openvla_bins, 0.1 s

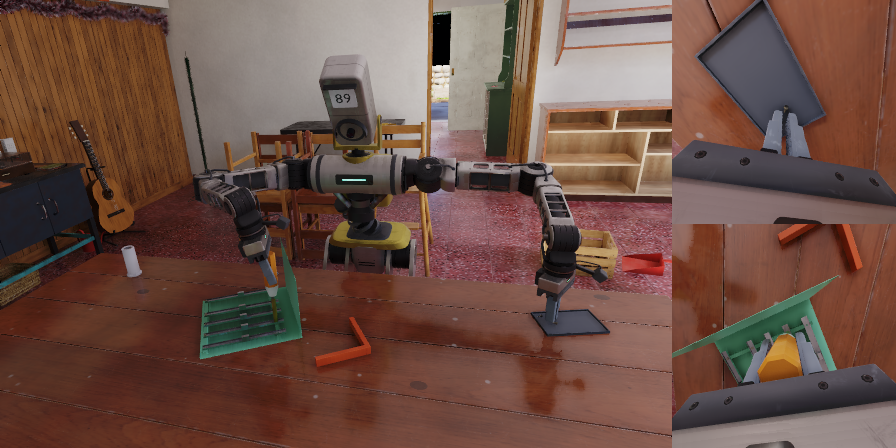R -161 132 1082, 32 88 36, 6 36 -93, 33. L 534 226 1055, 6 93 37, -71 30 -64, 7. Base. Camera 1417, -6 -93 -37

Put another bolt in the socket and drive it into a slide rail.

128 128 128 128 128 128 52 128 128 128 128 128 128 20 128 128 128
